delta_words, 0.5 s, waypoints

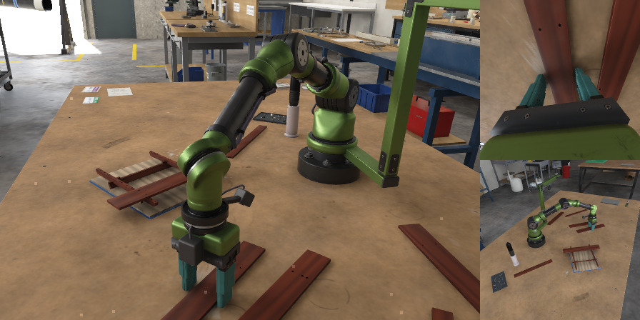R -45 445 508, 0 100 0, 85 0 -52, 59. Camera 459, 1 40 92, 100 -2 0

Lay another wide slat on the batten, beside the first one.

R left 1 up 2 near 1 tipaway 0 close 21
